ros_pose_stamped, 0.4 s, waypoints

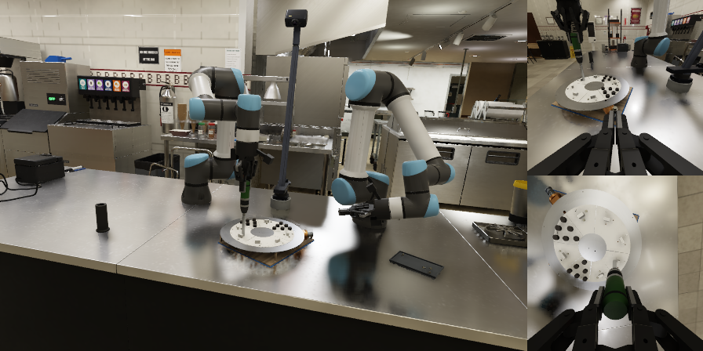R 472 -52 235, 1 -1 -100, 98 -21 1, 30. L 349 295 137, -9 -97 -24, -100 10 -1, 2. Camera 1476 230 532, -95 -21 -25, -23 97 5
right_pose: {position: {x: 0.4722, y: -0.0516, z: 0.2346}, orientation: {x: 0.777, y: 0.629, z: 0.001, w: 0.008}}
right_gripper: {position: 0.0298}
left_pose: {position: {x: 0.3495, y: 0.2952, z: 0.1367}, orientation: {x: 0.526, y: -0.585, z: 0.417, w: 0.455}}
left_gripper: {position: 0.0016}

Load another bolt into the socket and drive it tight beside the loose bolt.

right_pose: {position: {x: 0.4724, y: -0.0517, z: 0.2336}, orientation: {x: 0.780, y: 0.625, z: 0.000, w: 0.009}}
right_gripper: {position: 0.0000}
left_pose: {position: {x: 0.3464, y: 0.2822, z: 0.1367}, orientation: {x: 0.525, y: -0.584, z: 0.419, w: 0.456}}
left_gripper: {position: 0.0000}
